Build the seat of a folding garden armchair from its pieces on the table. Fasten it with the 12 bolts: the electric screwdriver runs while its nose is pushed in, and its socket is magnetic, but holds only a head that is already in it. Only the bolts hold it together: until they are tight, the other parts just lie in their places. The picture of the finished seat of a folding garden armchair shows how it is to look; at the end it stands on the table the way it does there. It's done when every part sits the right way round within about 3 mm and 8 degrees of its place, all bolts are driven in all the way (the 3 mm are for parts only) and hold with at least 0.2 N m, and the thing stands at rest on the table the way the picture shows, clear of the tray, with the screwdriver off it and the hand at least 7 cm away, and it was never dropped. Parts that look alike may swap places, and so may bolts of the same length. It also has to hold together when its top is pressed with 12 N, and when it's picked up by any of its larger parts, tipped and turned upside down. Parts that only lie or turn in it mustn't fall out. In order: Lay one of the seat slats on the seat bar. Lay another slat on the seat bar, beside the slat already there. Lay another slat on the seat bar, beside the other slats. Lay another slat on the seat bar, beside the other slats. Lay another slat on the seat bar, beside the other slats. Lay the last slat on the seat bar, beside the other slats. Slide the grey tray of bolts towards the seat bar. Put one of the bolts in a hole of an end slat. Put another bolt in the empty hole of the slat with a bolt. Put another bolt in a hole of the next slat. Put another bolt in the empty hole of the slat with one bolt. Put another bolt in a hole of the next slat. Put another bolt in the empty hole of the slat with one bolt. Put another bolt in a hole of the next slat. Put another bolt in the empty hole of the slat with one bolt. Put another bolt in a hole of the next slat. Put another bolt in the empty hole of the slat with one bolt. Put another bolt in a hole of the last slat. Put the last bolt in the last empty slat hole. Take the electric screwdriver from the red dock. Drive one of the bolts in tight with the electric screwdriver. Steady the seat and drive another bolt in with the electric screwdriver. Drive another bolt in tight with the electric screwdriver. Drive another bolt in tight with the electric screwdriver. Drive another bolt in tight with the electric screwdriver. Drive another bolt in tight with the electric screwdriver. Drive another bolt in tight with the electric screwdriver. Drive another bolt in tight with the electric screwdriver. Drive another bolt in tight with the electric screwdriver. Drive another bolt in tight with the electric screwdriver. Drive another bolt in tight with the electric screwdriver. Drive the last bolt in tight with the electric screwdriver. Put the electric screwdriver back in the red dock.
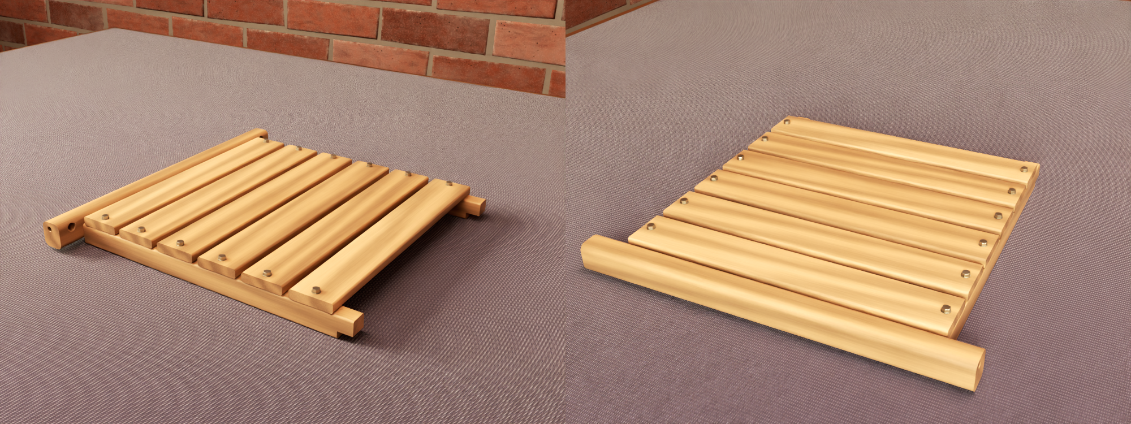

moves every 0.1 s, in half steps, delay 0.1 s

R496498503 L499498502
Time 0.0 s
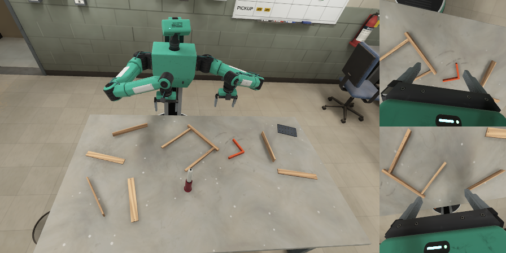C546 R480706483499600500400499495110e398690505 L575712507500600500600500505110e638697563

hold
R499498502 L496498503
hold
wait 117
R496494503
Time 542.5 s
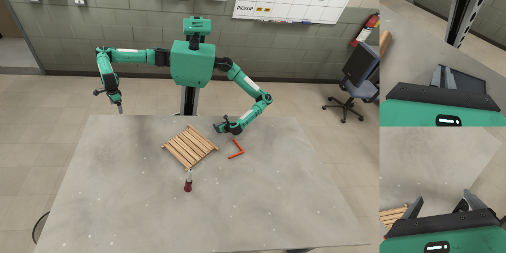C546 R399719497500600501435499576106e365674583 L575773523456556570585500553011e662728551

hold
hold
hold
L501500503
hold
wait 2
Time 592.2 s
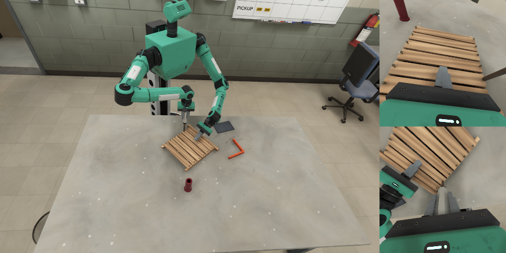C546 R511738500500600499400500495027e426665467 L530769477440558445432500573000e586733598

hold
hold
hold
R498504504
hold
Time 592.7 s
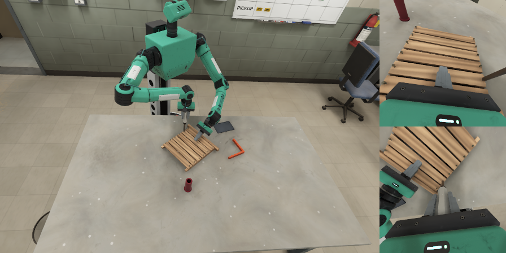C546 R511738500500600499400500495027e426665467 L530769477440558445432500573000e586733598

hold
R499504502
hold
hold
hold
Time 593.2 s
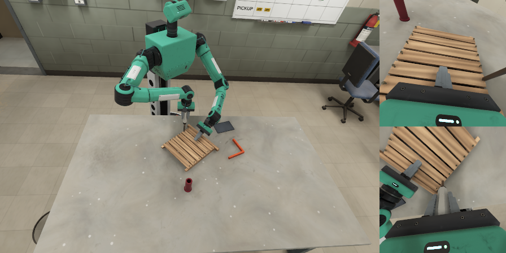C546 R511738500500600499400500495027e426665467 L530769477440558445432500573000e586733598

hold
hold
R501506503
hold
R498504504
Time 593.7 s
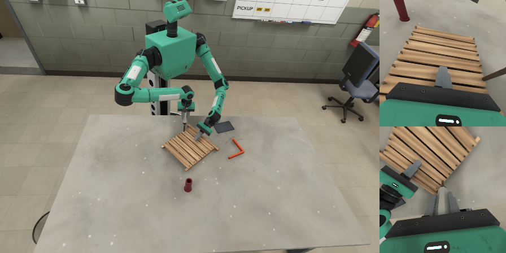C546 R511738500500600499400500495027e426665467 L530769477440558445432500573000e586733598

R498502504
hold
hold
hold
hold
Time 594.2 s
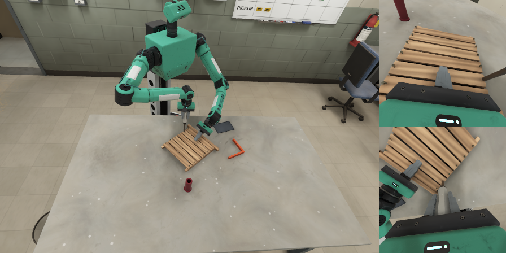C546 R511738500500600499400500495027e426665467 L530769477440558445432500573000e586733598

Re483670516
hold
R496506498
R495506497
hold
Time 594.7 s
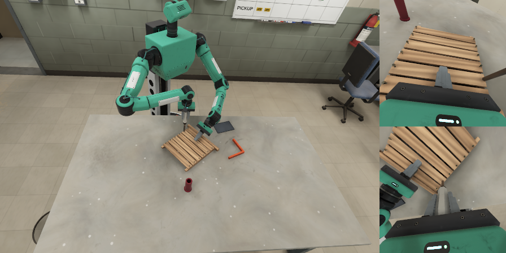C546 R511738500500600500400500495027e424686469 L530769477440558445432500573000e586732598

hold
hold
hold
hold
R499504502
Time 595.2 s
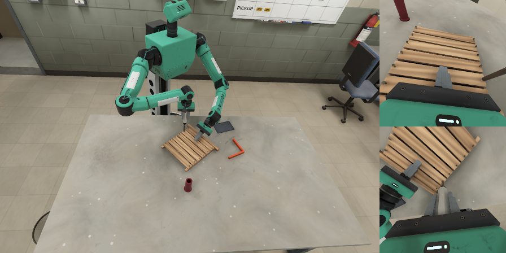C546 R511738500500600499400500495027e424686469 L530769477440558445432500573000e586732598

hold
hold
hold
R498504504
hold
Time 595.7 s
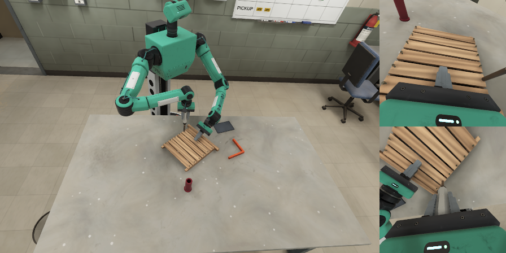C546 R511738500500600499400500495027e424686469 L530769477440558445432500573000e586732598

hold
Re504530506
hold
R499506502
hold
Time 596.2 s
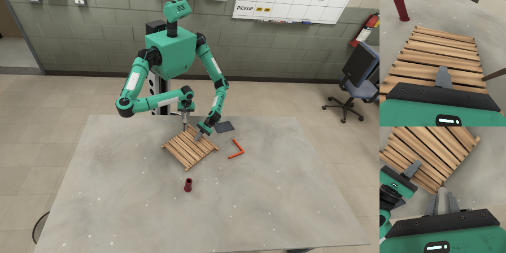C546 R511739500500600499400500495027e423690470 L530769477440558445432500573000e586732598

hold
hold
hold
hold
hold
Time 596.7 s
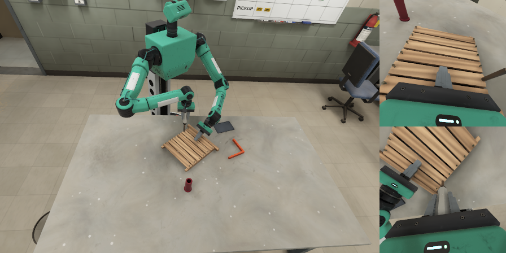C546 R511739500500600499400500495027e423690470 L530769477440558445432500573000e586732598

hold
hold
hold
hold
R499504502
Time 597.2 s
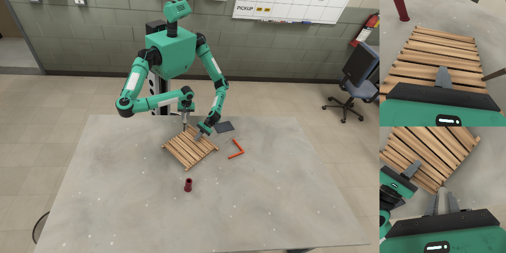C546 R511739500500600499400500495027e423690470 L530769477440558445432500573000e586732598

hold
hold
hold
R498506504
hold
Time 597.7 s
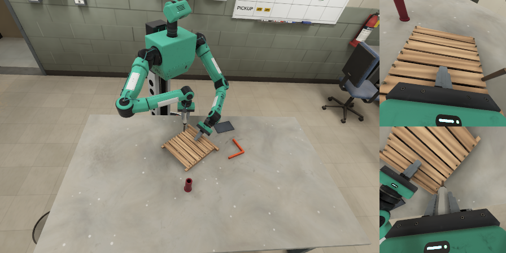C546 R511739500500600499400500495027e423690470 L530769477440558445432500573000e586732598

R499506502
R499506502
hold
R498508504
hold
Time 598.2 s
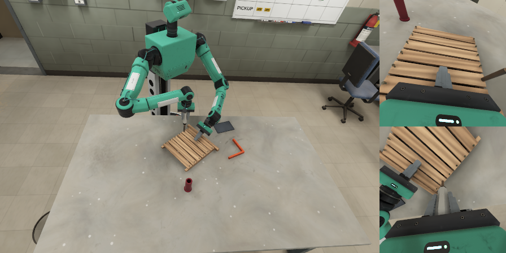C546 R511739500500600499400500495027e423690470 L530769477440558445432500573000e586732598

hold
R499506502
hold
R499508502
hold
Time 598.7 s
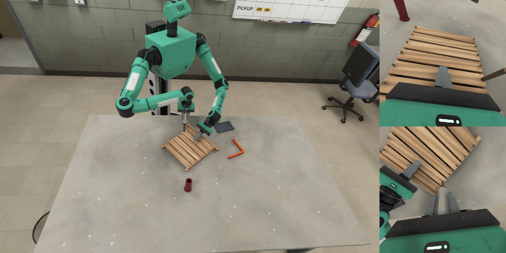C546 R511740500500600499400500494027e423690470 L530769477440558445432500573000e586732598

hold
hold
R498508504
hold
hold
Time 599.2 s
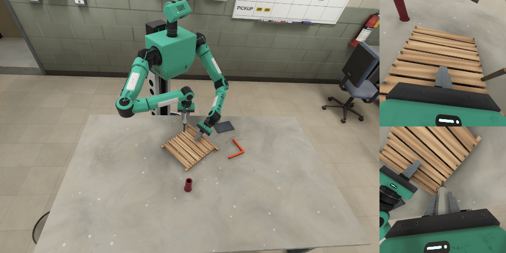C546 R511740500500600499400500495027e423690470 L530769477440558445432500573000e586732598

hold
hold
hold
hold
hold
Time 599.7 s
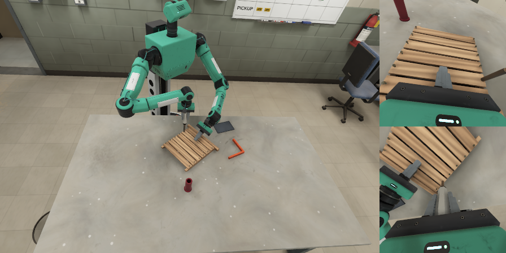C546 R511740500500600499400500495027e423690470 L530769477440558445432500573000e586732598

hold
hold
hold
hold
hold
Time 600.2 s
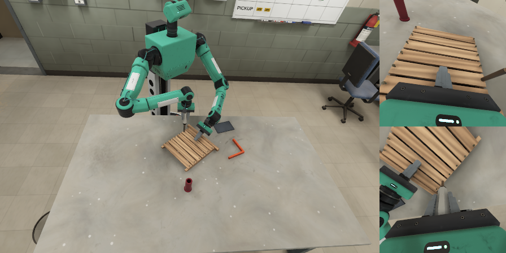C546 R511740500500600499400500495027e423690470 L530769477440558445432500573000e586732598

hold
hold
hold
hold
hold
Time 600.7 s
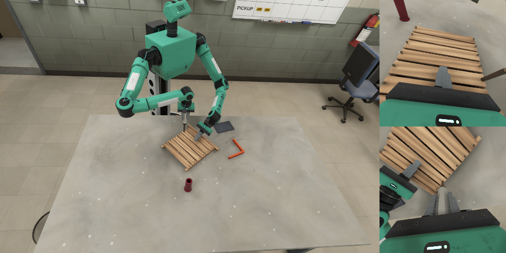C546 R511740500500600499400500495027e423690470 L530769477440558445432500573000e586732598

hold
hold
hold
hold
Re503566517
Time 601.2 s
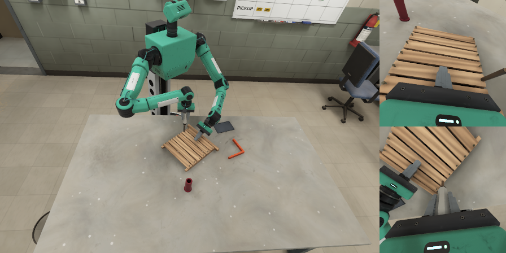C546 R511740500500600499400500495027e423690470 L530769477440558445432500573000e586732598

L499500502
L499506502
R499508502 L499510502
L501512503
L501512503
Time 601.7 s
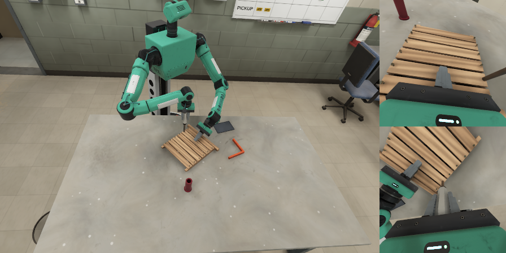C546 R511740500500600499400500495027e424698472 L530770477440558445432500573000e585733598

L501516503
L501518503
hold
hold
hold
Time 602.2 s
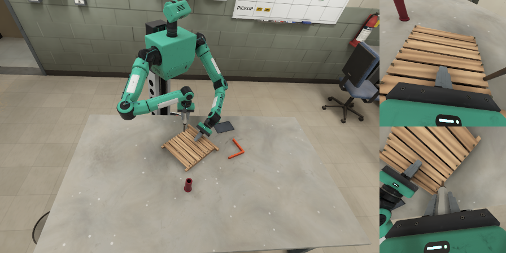C546 R511740500500600499400500495027e424698472 L530770477439556444432500573000e584734598

hold
hold
hold
hold
hold
